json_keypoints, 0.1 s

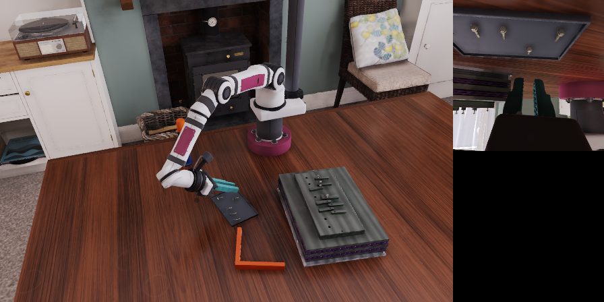R 270 -220 817, -23 78 -58, -97 -25 4, 12. Camera 1127 -416 1604, -79 17 -59, 25 97 -5
{"arm": {"points": [297.5, -313.4, 887.2, 285.5, -215.8, 816.6, 254.5, -223.8, 818.0]}}

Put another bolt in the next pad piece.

{"arm": {"points": [288.2, -323.7, 869.6, 281.1, -223.5, 802.1, 249.8, -230.7, 802.2]}}
